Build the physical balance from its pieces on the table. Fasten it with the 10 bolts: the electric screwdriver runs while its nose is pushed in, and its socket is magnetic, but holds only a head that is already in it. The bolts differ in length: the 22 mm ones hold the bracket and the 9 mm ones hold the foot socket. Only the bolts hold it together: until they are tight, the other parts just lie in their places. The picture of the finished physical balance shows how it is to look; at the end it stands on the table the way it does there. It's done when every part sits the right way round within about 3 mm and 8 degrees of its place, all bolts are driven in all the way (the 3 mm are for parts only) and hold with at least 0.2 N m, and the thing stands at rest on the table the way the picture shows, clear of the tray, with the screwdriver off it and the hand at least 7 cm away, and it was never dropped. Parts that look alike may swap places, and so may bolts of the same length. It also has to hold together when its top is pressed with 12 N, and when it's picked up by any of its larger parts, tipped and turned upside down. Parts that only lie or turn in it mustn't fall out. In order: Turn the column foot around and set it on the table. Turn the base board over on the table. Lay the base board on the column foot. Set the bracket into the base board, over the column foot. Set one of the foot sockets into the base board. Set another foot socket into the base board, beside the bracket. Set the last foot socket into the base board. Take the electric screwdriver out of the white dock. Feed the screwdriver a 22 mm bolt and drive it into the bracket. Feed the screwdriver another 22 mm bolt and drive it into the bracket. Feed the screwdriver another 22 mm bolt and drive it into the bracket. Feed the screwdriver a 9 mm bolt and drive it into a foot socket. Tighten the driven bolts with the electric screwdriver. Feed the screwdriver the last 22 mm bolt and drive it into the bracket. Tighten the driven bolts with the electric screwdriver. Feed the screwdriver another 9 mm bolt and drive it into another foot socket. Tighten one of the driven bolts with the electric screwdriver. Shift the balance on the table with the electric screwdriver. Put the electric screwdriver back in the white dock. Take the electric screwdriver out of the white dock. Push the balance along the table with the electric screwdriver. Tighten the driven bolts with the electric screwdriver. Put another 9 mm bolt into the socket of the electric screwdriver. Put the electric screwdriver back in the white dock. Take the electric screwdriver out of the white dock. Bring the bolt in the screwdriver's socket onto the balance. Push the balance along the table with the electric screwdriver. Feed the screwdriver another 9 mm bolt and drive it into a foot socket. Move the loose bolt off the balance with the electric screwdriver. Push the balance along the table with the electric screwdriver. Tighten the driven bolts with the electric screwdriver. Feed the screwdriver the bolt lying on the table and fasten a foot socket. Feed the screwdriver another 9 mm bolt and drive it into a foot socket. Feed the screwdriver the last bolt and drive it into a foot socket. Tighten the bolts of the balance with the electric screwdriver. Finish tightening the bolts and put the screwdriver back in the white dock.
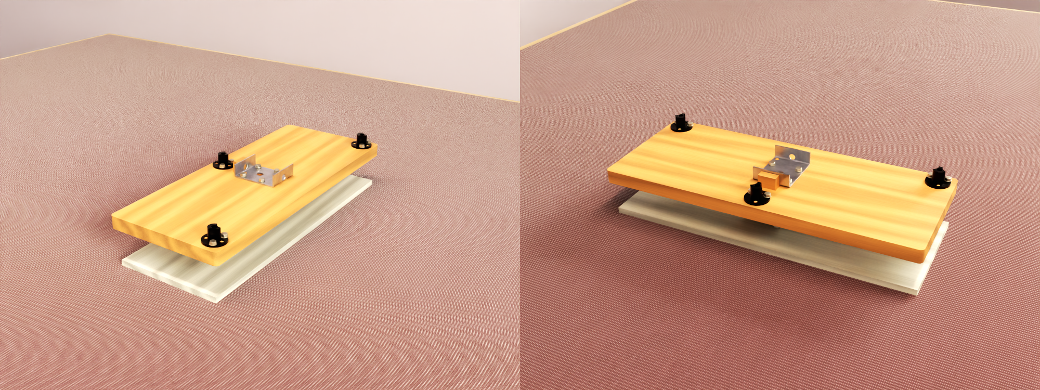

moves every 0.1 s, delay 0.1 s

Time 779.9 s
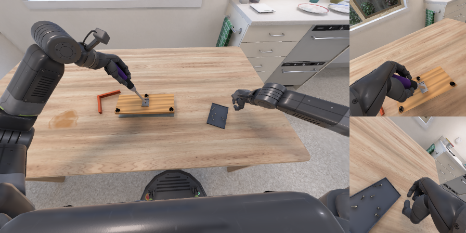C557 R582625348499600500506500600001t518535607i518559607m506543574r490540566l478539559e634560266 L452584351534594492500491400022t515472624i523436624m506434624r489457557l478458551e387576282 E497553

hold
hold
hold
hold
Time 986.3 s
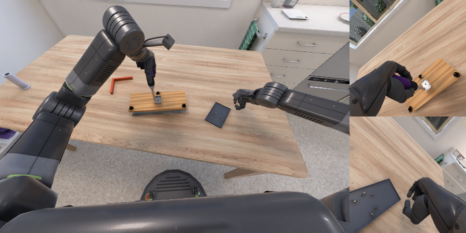C558 R586625346499600500506500600001t517536606i518559608m507544574r490540566l479539560e636558264 L480583351497600493496493400021t515474624i524439625m507435625r489457557l478459551e419574301 E497553

hold
hold
hold
hold
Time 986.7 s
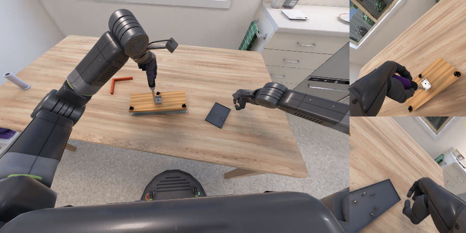C558 R583622350499600500506500600001t517536606i518559608m507544574r490540566l479539560e634554269 L478581355496600493497493400021t515474624i524439625m507435625r489457557l478459551e417570305 E497553

hold
hold
hold
hold
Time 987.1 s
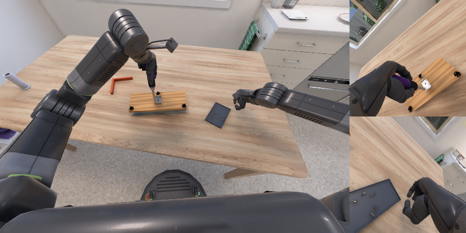C558 R583622350499600500506500600001t517536606i518559608m507544574r490540566l479539560e634554269 L478581355496600493497493400021t515474624i524439625m507435625r489457557l478459551e417570304 E497553

hold
hold
hold
hold
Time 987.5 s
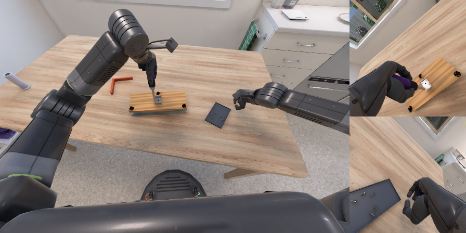C558 R583622350499600500506500600001t517536606i518559608m507544574r490540566l479539560e634554269 L478581355496600493497493400021t515474624i524439625m507435625r489457557l478459551e417570304 E497553

hold
hold
hold
hold
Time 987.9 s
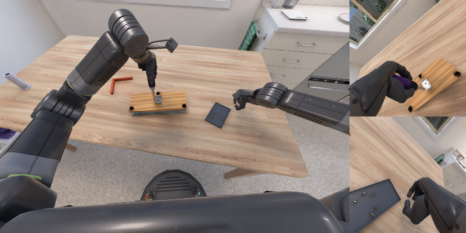C558 R583622350499600500506500600001t517536606i518559608m507544574r490540566l479539560e634554269 L478581355496600493497493400021t515474624i524439625m507435625r489457557l478459551e417570304 E497553

hold
Lt500479494
hold
hold
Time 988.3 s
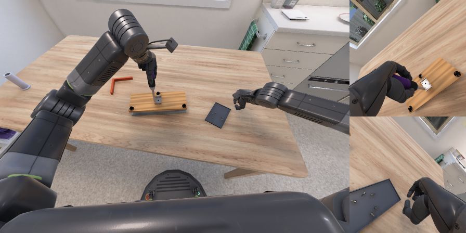C558 R583622350499600500506500600001t517536606i518559608m507544574r490540566l479539560e634554269 L478581355496600493497493400021t515474624i524439625m507435625r489457557l478459551e417570304 E497553

hold
Lt500478493
hold
hold
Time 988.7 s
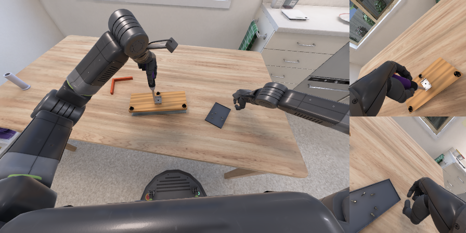C558 R583622350499600500506500600001t517536606i518559608m507544574r490540566l479539560e634554269 L478581355496600493497493400022t515474624i524439625m507435625r489457557l478459551e417570304 E497553

hold
hold
hold
hold
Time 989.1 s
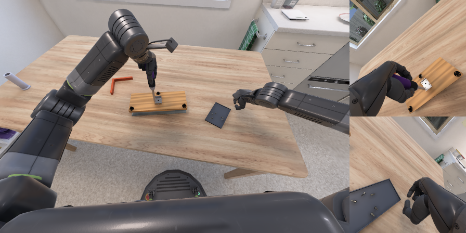C558 R583622350499600500506500600001t517536606i518559608m507544574r490540566l479539560e634554269 L478581355496600493497493400021t515474624i524439625m507435625r489457557l478459551e417570304 E497553

hold
hold
hold
hold
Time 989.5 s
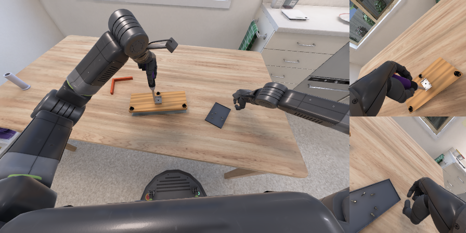C558 R583622350499600500506500600001t517536606i518559608m507544574r490540566l479539560e634554269 L478581355496600493497493400021t515474624i524439625m507435625r489457557l478459551e417570304 E497553

hold
hold
hold
hold
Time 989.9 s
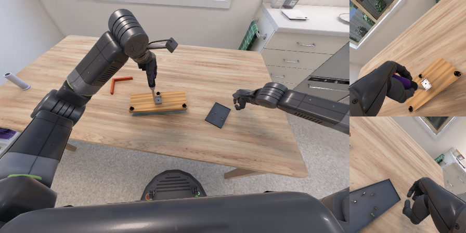C558 R583622350499600500506500600001t517536606i518559608m507544574r490540566l479539560e634554269 L478581355496600493497493400021t515474624i524439625m507435625r489457557l478459551e417570304 E497553

hold
hold
hold
hold
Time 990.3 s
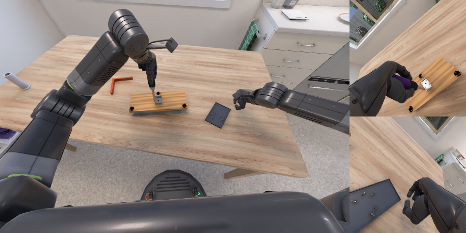C558 R583622350499600500506500600001t517536606i518559608m507544574r490540566l479539560e634554269 L478581355496600493497493400021t515474624i524439625m507435625r489457557l478459551e417570304 E497553

hold
hold
hold
hold
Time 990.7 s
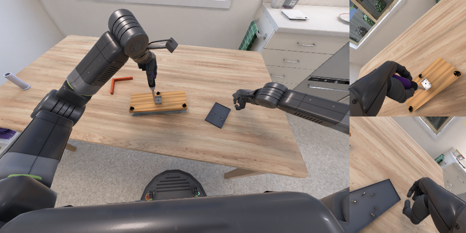C558 R583622350499600500506500600001t517536606i518559608m507544574r490540566l479539560e634554269 L478581355496600493497493400021t515474624i524439625m507435625r489457557l478459551e417570304 E497553

hold
hold
hold
hold
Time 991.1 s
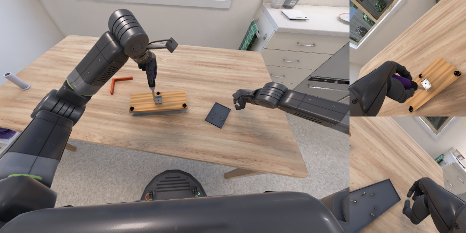C558 R583622350499600500506500600001t517536606i518559608m507544574r490540566l479539560e634554269 L478581355496600493497493400021t515474624i524439625m507435625r489457557l478459551e417570304 E497553

Lt501478494
hold
Lm499513494
hold
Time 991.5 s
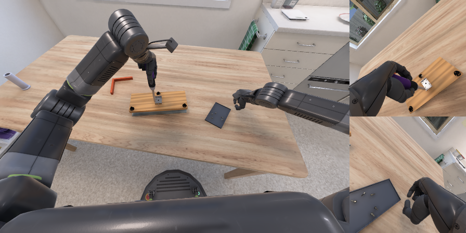C558 R583622350499600500506500600001t517536606i518559608m507544574r490540566l479539560e634554269 L478581355496600493497493400021t515474624i524439625m507435625r489457557l478459551e417570304 E497553

hold
hold
hold
hold
